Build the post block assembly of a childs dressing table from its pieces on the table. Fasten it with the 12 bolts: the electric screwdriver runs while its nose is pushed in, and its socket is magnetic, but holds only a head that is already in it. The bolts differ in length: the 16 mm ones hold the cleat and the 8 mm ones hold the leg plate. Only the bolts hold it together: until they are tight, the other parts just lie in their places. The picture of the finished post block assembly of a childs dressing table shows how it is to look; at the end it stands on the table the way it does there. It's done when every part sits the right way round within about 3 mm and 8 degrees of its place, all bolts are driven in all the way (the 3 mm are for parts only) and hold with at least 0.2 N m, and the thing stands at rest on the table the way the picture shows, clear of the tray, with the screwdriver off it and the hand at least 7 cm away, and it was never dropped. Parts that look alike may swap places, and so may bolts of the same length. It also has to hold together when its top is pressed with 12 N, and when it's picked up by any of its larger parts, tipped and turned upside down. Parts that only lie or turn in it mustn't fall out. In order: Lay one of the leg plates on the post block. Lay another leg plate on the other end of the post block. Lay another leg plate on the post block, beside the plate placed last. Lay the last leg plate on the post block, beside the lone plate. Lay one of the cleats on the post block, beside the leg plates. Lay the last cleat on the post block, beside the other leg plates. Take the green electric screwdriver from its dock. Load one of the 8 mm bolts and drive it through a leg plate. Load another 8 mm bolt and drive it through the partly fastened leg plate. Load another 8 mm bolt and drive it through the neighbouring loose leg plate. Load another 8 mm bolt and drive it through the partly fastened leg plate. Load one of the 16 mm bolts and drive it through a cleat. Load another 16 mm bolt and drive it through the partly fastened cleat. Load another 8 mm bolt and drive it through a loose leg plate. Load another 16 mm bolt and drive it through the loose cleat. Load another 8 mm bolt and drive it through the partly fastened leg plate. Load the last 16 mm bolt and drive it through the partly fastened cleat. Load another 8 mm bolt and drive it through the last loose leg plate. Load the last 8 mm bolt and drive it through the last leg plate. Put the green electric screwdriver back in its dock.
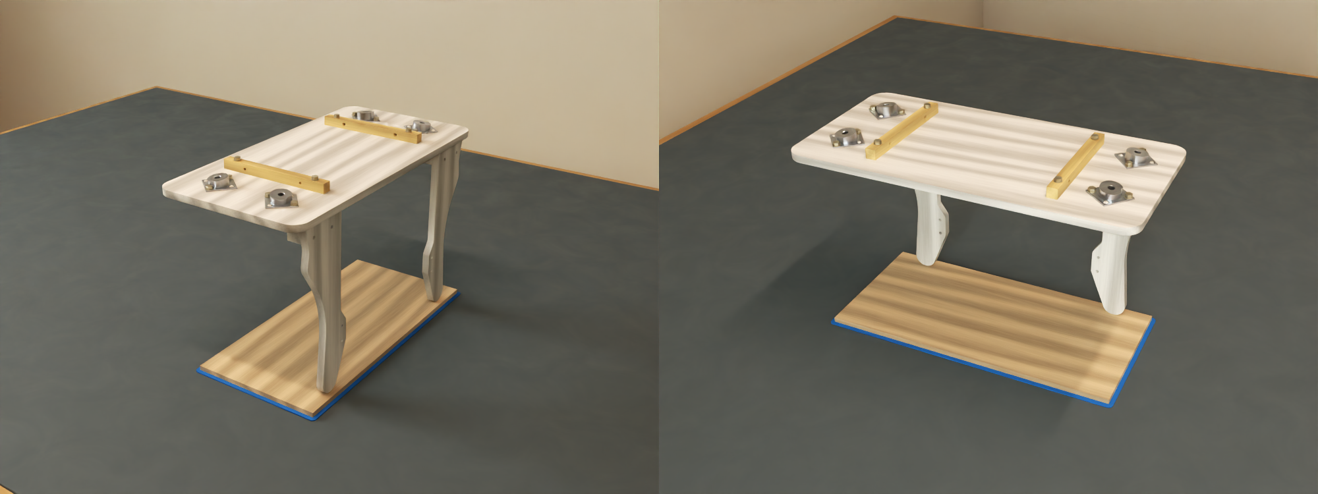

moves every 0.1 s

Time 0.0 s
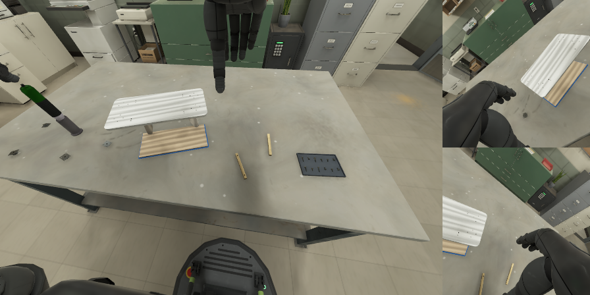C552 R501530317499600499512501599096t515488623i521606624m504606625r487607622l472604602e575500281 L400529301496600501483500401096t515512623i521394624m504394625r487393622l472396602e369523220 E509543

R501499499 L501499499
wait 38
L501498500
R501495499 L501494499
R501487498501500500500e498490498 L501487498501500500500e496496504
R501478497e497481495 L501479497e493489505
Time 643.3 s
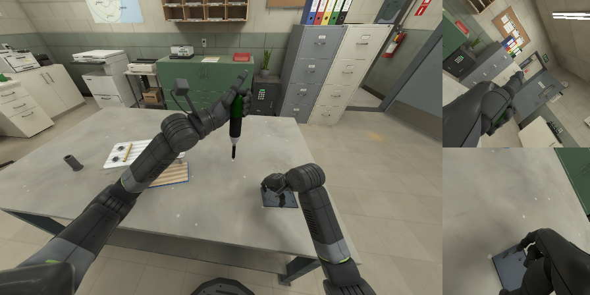C541 R554634327515598486449519584047t515504623i515589624m506544575r490540566l479539559e579625255 L524538342600497496496515401000t565405580i522459577m505461577r489464575l471456576e420597301 E507538

R499516499494500506500 L441499510501489501500
R499512499498500502500 L442499509500490501500e455496477
L442499508500490501500
L442500509500490500500e456492471
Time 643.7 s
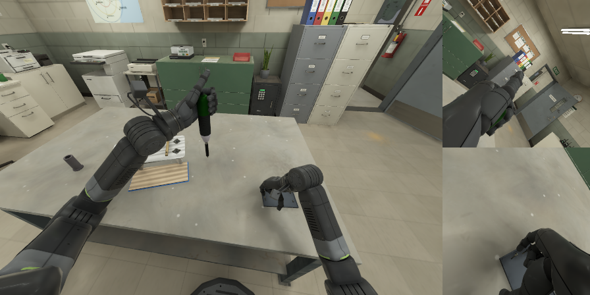C541 R553639326510598481448522583047t515504623i515589624m506544575r490540566l479539559e579625255 L501538347599497510511515402000t565405580i522459577m505461577r489464575l471456576e404597292 E507538

L442500510500489500500
L442500510500489501500
L443499509500489501500e463485467
L443498509500489501500
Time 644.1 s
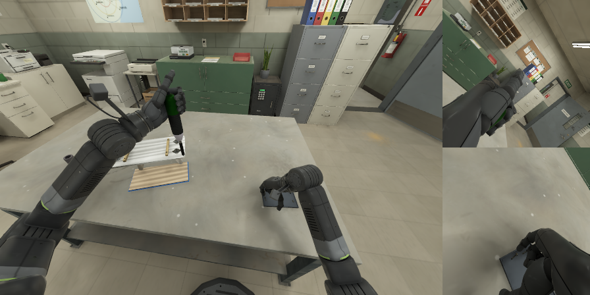C541 R553640327510598481448522583047t515504623i515589624m506544575r490540566l479539559e579625255 L478539352597497525525515404000t565405580i522459577m505461577r489464575l471456576e388593279 E507538

L444499509500489501500
L444499510500490501500
L443499511500489501500e474480467
L443498510501489501500
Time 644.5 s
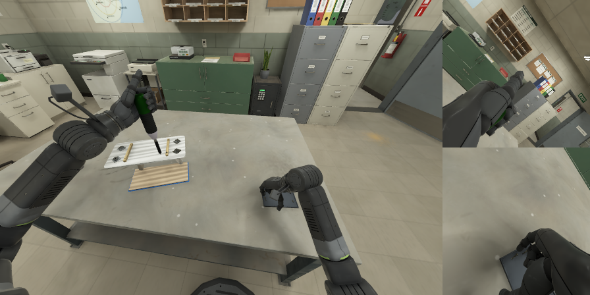C541 R553640327511598481448522583047t515504623i515589624m506544575r490540566l479539559e579625255 L455539357592497539539515409000t565405580i522459577m505461577r489464575l471456576e377586266 E507538

L443499510500489501500
L443499509500489500500
L444499509500489500500
L444499510500489501500
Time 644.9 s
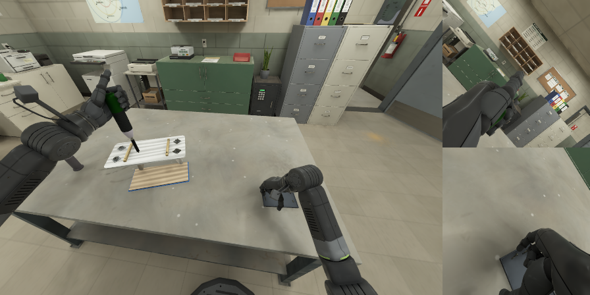C541 R554640327511598481448522583047t515504623i515589624m506544575r490540566l479539559e580625255 L432540362585496552552515416000t565405580i522459577m505461577r489464575l471456576e371581255 E507538

L445498511500489501500e491484482
L448499510500490501500
R501500499 L458503508499492500500
L470507505499494500500
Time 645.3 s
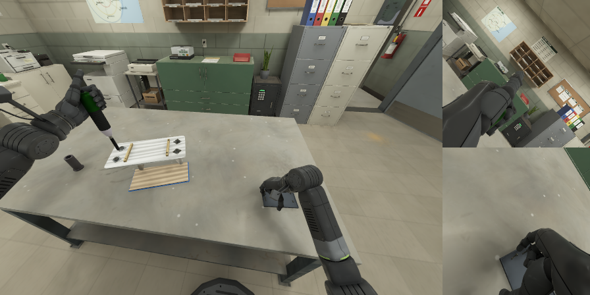C541 R554640327511598481448522583047t515504623i515589624m506544575r490540566l479539559e580625255 L411541367578496563562515423000t565405580i522459577m505461577r489464575l471456576e369576249 E507538

L484511503500496501500
L494512501500498501500
L499510500
L501506500
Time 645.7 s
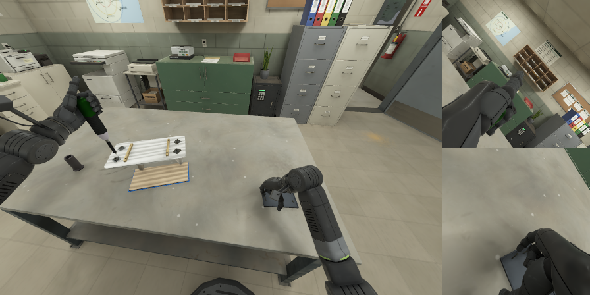C541 R554640327511598481448522583047t515504623i515589624m506544575r490540566l479539559e580625255 L406546368576496565565515426000t565405580i522459577m505461577r489464575l471456576e369578247 E507538

L502502499
L502500499
L502498499499500501500
hold
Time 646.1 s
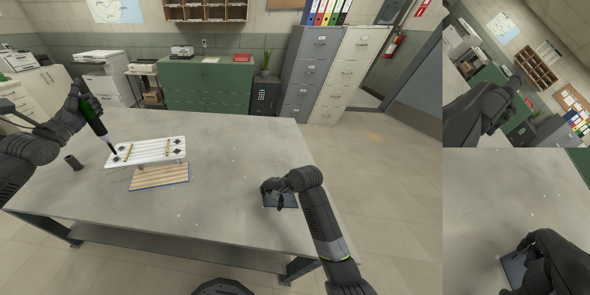C541 R554640327511598481448522583047t515504623i515589624m506544575r490540566l479539559e580625255 L406547368576496565565515426000t565405580i522459577m505461577r489464575l471456576e369579247 E507538

hold
hold
hold
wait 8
L502498499
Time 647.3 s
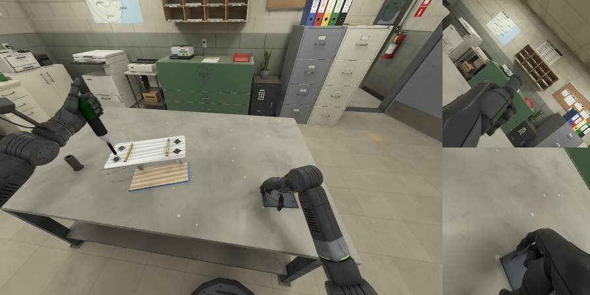C541 R554640327511598481448522583047t515504623i515589624m506544575r490540566l479539559e580625255 L406547368576497565565515425000t565405580i522459577m505461577r489464575l471456576e369579247 E507538

L504498499
L506499498
L505501499
L503502499
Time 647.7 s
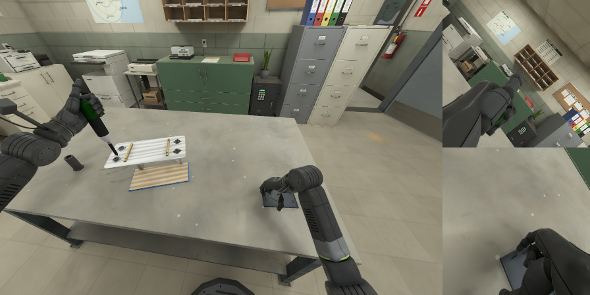C541 R554640327511598481448522583047t515504623i515589624m506544575r490540566l479539559e580625255 L407547367576497565565515425000t565405580i522459577m505461577r489464575l471456576e370581247 E507538

hold
L501500499
L501499500
L501500500
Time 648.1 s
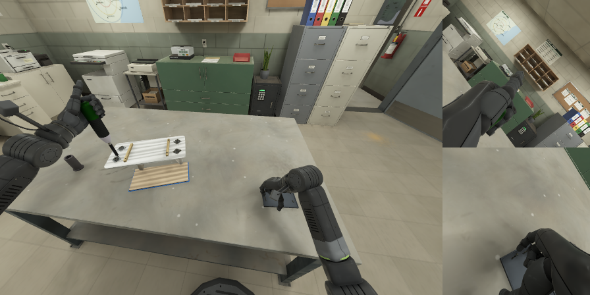C541 R554640327511598481448522583047t515504623i515589624m506544575r490540566l479539559e580625255 L407548367576497565565515426000t565405580i522459577m505461577r489464575l471456576e370581247 E507538

L501499500
L500500500
hold
L500499501
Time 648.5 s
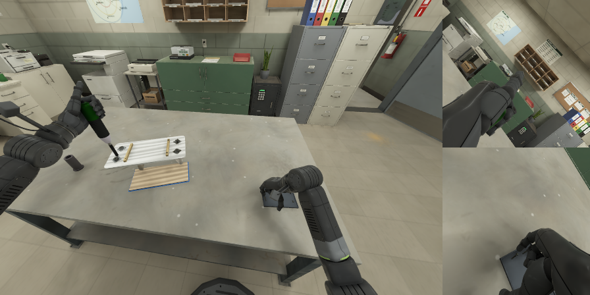C541 R554640327511598481448522583047t515504623i515589624m506544575r490540566l479539559e580625255 L407549368576497565565515426000t565405580i522459577m505461577r489464575l471456576e370581247 E507538

L501499500
hold
L502499499
L502499499
